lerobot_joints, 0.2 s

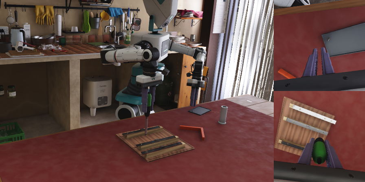R joints 87 108 -76 85 -90 101 5, 233 -678 217, 1 0 -100, -48 -88 0, 30. L joints 77 14 -94 101 -102 71 -126, 378 -68 64, 0 -25 -97, 56 80 -21, 12. Torso joints 345. Base. Camera 569 -1942 702, -28 91 -29, 95 31 5
{"right_j1.pos": 87.5, "right_j2.pos": 108.4, "right_j3.pos": -76.4, "right_j4.pos": 84.7, "right_j5.pos": -90.1, "right_j6.pos": 100.9, "right_j7.pos": 4.7, "right_grip.pos": 24, "left_j1.pos": 77.2, "left_j2.pos": 14.1, "left_j3.pos": -93.5, "left_j4.pos": 100.9, "left_j5.pos": -102.3, "left_j6.pos": 71.1, "left_j7.pos": -126.2, "left_grip.pos": 9, "t1.pos": 345.1, "forward.pos": 0.0, "left.pos": 0.0, "turn_left.pos": 0.0}

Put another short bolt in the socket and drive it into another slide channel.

{"right_j1.pos": 86.8, "right_j2.pos": 109.3, "right_j3.pos": -76.3, "right_j4.pos": 82.9, "right_j5.pos": -90.3, "right_j6.pos": 100.0, "right_j7.pos": 5.1, "right_grip.pos": 16, "left_j1.pos": 79.7, "left_j2.pos": 12.1, "left_j3.pos": -94.4, "left_j4.pos": 99.6, "left_j5.pos": -100.1, "left_j6.pos": 74.6, "left_j7.pos": -133.0, "left_grip.pos": 9, "t1.pos": 338.1, "forward.pos": 0.0, "left.pos": 0.0, "turn_left.pos": 0.0}
